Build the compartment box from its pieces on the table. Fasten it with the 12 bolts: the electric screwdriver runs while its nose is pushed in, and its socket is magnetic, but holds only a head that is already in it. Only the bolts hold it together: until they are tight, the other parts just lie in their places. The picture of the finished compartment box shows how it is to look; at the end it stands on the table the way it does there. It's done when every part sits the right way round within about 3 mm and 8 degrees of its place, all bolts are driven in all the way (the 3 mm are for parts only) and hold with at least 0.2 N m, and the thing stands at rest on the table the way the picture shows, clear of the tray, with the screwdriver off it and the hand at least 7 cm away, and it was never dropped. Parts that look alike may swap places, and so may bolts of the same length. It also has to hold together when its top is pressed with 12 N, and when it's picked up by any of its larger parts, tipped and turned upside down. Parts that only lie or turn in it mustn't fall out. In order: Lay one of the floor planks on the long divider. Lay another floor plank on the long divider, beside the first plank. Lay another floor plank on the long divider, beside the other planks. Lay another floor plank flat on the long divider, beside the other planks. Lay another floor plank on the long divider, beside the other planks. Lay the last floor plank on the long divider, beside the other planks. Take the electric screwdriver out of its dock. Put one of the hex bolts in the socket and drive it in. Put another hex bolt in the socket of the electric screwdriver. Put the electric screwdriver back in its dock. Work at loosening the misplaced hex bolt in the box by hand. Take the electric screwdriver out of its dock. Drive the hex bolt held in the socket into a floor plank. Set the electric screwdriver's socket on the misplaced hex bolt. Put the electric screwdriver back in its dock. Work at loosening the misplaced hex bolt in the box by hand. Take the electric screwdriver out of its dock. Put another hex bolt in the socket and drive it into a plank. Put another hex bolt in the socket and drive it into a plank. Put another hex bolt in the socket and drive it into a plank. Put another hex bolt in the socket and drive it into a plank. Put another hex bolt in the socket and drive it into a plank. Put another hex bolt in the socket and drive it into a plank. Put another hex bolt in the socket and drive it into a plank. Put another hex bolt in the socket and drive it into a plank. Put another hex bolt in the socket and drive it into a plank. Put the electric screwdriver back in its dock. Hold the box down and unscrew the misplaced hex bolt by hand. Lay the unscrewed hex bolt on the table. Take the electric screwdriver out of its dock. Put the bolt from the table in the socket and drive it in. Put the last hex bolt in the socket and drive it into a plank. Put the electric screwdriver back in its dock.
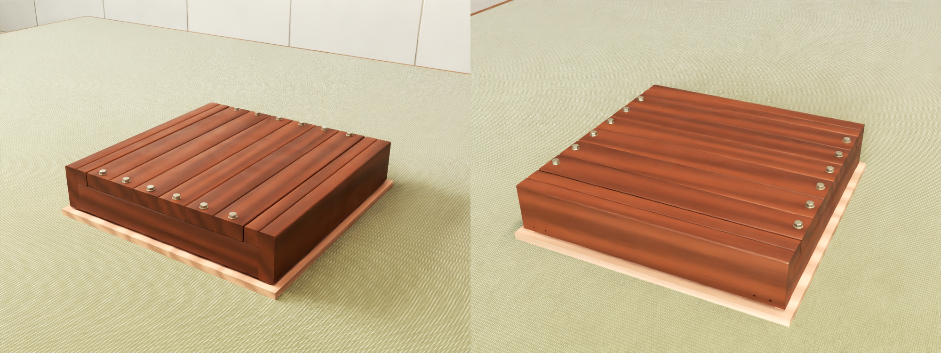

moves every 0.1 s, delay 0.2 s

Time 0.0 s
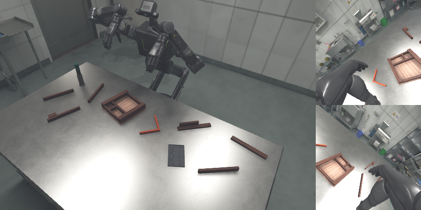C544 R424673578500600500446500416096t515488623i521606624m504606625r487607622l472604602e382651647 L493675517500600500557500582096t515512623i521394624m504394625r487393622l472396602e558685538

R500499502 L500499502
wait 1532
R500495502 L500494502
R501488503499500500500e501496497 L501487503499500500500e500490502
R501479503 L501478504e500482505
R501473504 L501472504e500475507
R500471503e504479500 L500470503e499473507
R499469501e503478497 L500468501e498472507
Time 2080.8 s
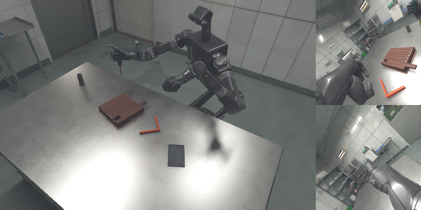C544 R418690564424500435435495576000t566595580i522543571m505542571r489540570l471546572e483727643 L515699484470595492593531519006t518468606i518438608m507457574r490460566l479461559e609709469

L500499501 B531454568
B528458562
B523464552
B518471541
B513479530
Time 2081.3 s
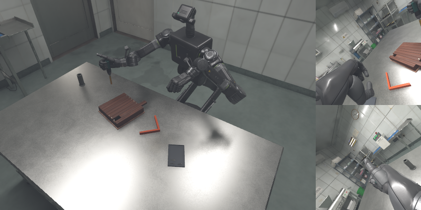C544 R406690531445501417417495555000t566595580i522543571m505542571r489540570l471546572e449727627 L521699482474595484584530545006t518468606i518438608m507457574r490460566l479461559e617709492

B508487518
hold
hold
hold
hold
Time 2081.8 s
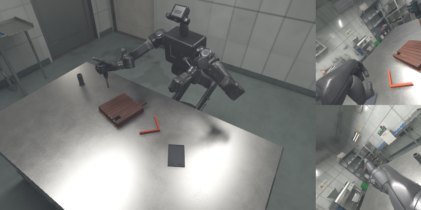C544 R405690522451500413413495548000t566595580i522543571m505542571r489540570l471546572e438727619 L523699482475595482580530551006t518468606i518438608m507457574r490460566l479461559e618709501

hold
hold
hold
hold
hold
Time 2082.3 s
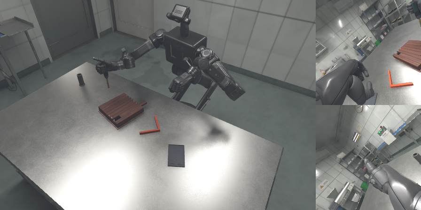C544 R405690522451500413413495548000t566595580i522543571m505542571r489540570l471546572e438727619 L524699482475595482580531551006t518468606i518438608m507457574r490460566l479461559e617709501

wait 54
R500498504 L498500503t500496500i500504500
R500497510 L493504509500501499500t500498499i500502499r500500499
R500496517 L487509516501502498500t500496498i500504498m500500497r500500497l500500498
R499495521 L480514523502502497500l501500497
R499494522 L475517528502503496500m500500497r500500497
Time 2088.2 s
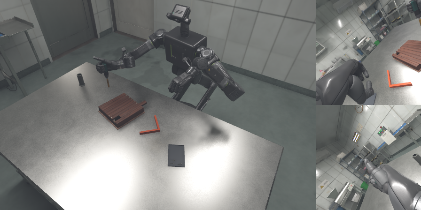C544 R405689524451500413413495548000t566595580i522543571m505542571r489540570l471546572e438727620 L522701484476595483581530551002t518465606i518441607m507457574r490460566l479461559e616710500

R500494524 L472521532502503496500t500499500i500501500m500500497r500500497l501499497
R501494526e493500520 L471522534502503496500t500499500i500501500m500500497r500500497
R501493528 L471523534502504495500t500498500i500502500m500500497r500500497l500500498
R501493529 L472522533502504495500t500502502i500498502m499500500r500500499
R501494529 L471523533502504496500t500502502i500498502m499500506r500500505l500501504
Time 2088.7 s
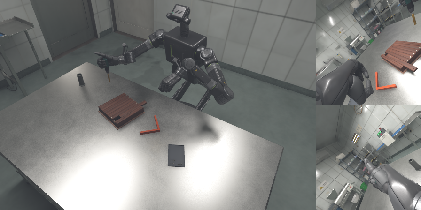C544 R405687536451500413413495548000t566595580i522543571m505542571r489540570l471546572e435728629 L508712498481598488585522548000t518462605i519443606m507457569r490460561l479460555e601715497

R500495528e494498525 L471524532502504496500r500499504
R499496527 L471524532502504495500r500499504l500500504
R499496526 L470524533503503495500r500500502
R500499522 L469524534503503496500l500500501
R500501517 L470524533502504496500
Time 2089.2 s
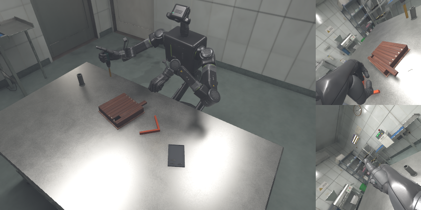C544 R405685550451500413413495548000t566595580i522543571m505542571r489540570l471546572e432728641 L493725515490599493590512542000t518464606i519442608m506457574r490460565l479461559e581722498

R500502514 L470524532502504496500
R501503511 L471524531502503496500
R501504507 L474525528502503496500
R500505504 L478526524502503497500
R500504502 L484528517
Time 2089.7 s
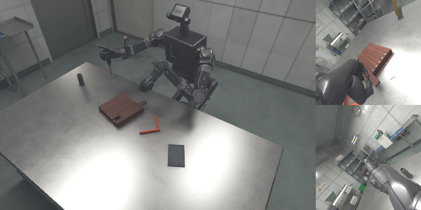C544 R404687558452500413413495548000t566595580i522543571m505542571r489540570l471546572e432729649 L477738531497600498593503537000t518464607i519442608m506457574r490460566l479461559e562728504

R501503501e499499505 L490530511501501499500
R502502501 L496532506
R502501500 L499531502e509512503
L501527501
L501521500
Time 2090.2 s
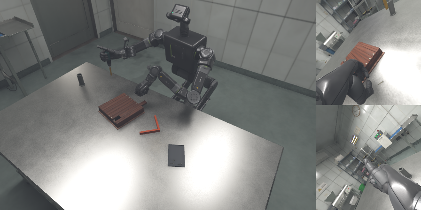C544 R404690559451500413413495549000t566595580i522543571m505542571r489540570l471546572e432729652 L470754538501600500594499535000t518464607i519442608m506457574r490460566l479461559e556735510

L502515500
L502510500
hold
hold
L501499500
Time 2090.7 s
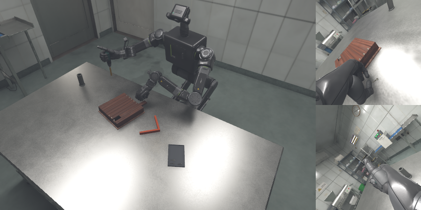C544 R404690559451500413413495548000t566595580i522543571m505542571r489540570l471546572e432730652 L470763538501600500594500535000t518464607i519442608m506457574r490460566l479461559e560739512

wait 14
L501501504
L500505508
L499508508500500501500
L500509504
R502499500 L501508501
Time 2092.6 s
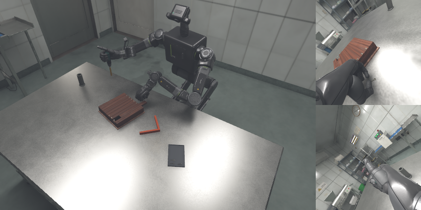C544 R404690559451500413413495548000t566595580i522543571m505542571r489540570l471546572e432730652 L470765540500600500594500535000t518464607i519442608m506457574r490460566l479461559e560740512

L502507500
L501505500
L501502500
L501501500
hold
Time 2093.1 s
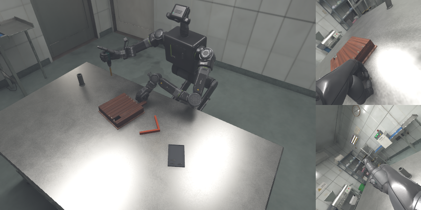C544 R404690559451500413413495548000t566595580i522543571m505542571r489540570l471546572e432730652 L470769541500600500594500535000t518464607i519442608m506457574r490460566l479461559e561742514

hold
L501500500
Li499500500
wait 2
Lt500497500i500503500e501518515
Lt500496500i501505500
hold
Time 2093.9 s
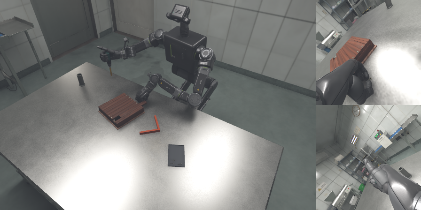C544 R404690559451500413413495548000t566595580i522543571m505542571r489540570l471546572e432730652 L470769541500600499594501535000t518464607i518442608m506457574r490460566l479461559e561742514

Lt500497500i501505500
Lt500497500
Lt500500499i500501500
Lt500498498i500502498m500500499r500500499l500500499
Lt500497497i500503497m500500497r500500497l501500498
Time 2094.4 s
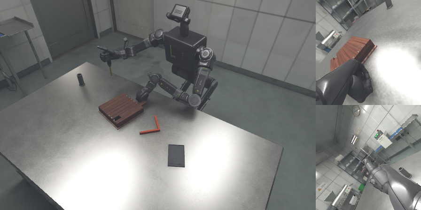C544 R404690559451500413413495548000t566595580i522543571m505542571r489540570l471546572e432730652 L470769541499600500594501535000t518460607i519447608m506457574r490460566l479461559e561747518

Li500504498l501500497
Lt501496498m500500497r500500497
L502498500i501504498m500500497r500500497l500500498
L502496500t501497499m500500497r500500497l500499498
L501493500m500500497r500499498l500499498
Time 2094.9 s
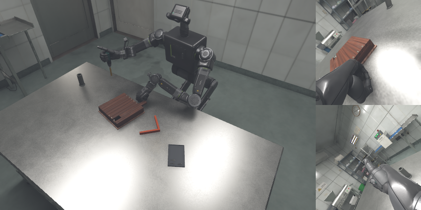C544 R404690559451500413413495548000t566595580i522543571m505542571r489540570l471546572e432730652 L470769541500600500594500535000t518460605i519447607m506457570r490460562l479461556e561747518

L501490500m500500497r500499498l500499498
L501491500m500500497r500499498l500499498
L501494500t500497499r500499498l500499498
Lm500499498
Lr499499499
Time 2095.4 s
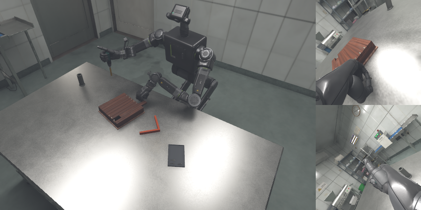C544 R404690559451500413413495548000t566595580i522543571m505542571r489540570l471546572e432730652 L470767541500600500594500535000t518460606i519448607m506456566r490459559l479460553e560746517

Lr499499499
hold
hold
hold
hold
L501499500
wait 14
Lt500498499
hold
hold
hold
hold
hold
hold
hold
hold
hold
hold
R500498499 L501496500
R496497497499499498500 L501488500
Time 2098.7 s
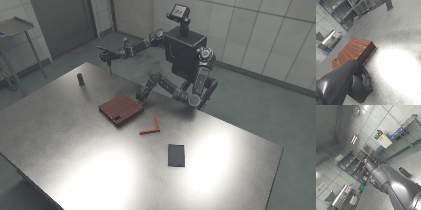C544 R404690559451500413413495548000t566595580i522543571m505542571r489540570l471546572e432730652 L470766541500600500594500535000t518460606i519448607m506455564r490458557l478459552e560746517

R493497495498498495500 L500480500
R491496493497497493500 L501474500
R490496492497497493500 L501471500
R489496491496496492500 L500469498501499500500
R488496490496496491500e498496494 L497471497502497501500
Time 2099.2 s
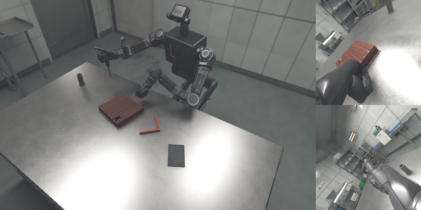C544 R401690557454501411411501546000t566595580i522543571m505542571r489540570l471546572e432730651 L470760541500600500594501535000t518460606i519448607m506455564r490458557l478459552e557743516

R486497489496496490500 L493475496504495502500
R486497488495496490500 L490481494506493503500
R486498486495496490500 L486487491508491504500
R486498486495496490500e499496490 L483490489509489505500
R486499487496496490500 L482493488509488505500e493497502
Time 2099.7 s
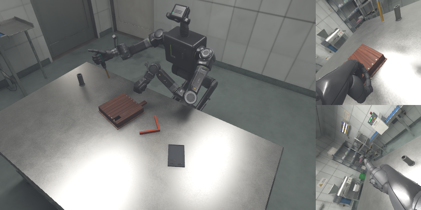C544 R394689551460500408410519539000t566595580i522543571m505542571r489540570l471546572e431729647 L467747539497600505591501541000t518460606i519448607m506455564r490458557l478459552e551739516

R485500488495496489500 L481494488509488505500e494493498
R486501486495495489500 L481494488509488505500e495491497
R487502485495495489500 L482494488510487506500
R487502485495496490500 L481493488510487506500t500498500i501504497
R486502484496496490500 L481494489510488505500
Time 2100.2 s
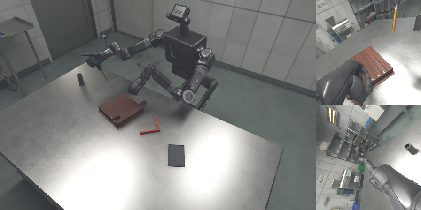C544 R385690542468498405413541528000t566595580i522543571m505542571r489540570l471546572e431727642 L455743533485597521580499561000t518460606i519448607m506455564r490458557l478459552e548736516

R485502483496496489500 L481493489509488505500
R485502484495496489500 L482494489509487506500i500504497
R486504484495496490500e500493487 L482495490509487506500
R487504484495496490500 L482496490510488506500
R488505483495496489500 L481495489510488506500m500500501
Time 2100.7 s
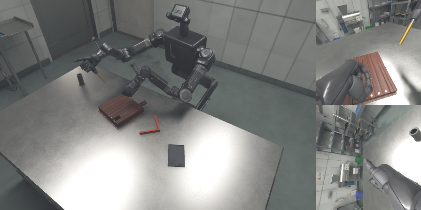C544 R377692533475494403421559517000t566595580i522543571m505542571r489540570l471546572e432725634 L444740527470590532564494577000t518460606i519448608m506455564r490458557l478459552e543736520

R488505482495496489500 L482494488509487505500
R489505482496496490500 L482493488509487505500
R490504483496496491500 L483494489509488505500
R493504485496496491500 L485496491508490505500
R494503487497497492500 L488496493506492504500e493496503
